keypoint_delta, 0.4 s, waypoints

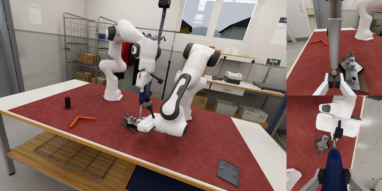R 35 249 782, 0 100 0, -31 0 -95, 34. L 44 452 776, -85 18 50, 51 0 86, 3. Camera 576, 5 35 94, 99 -13 0

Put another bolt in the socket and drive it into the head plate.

R501505500497500490503500509 L500500500498500496502500504
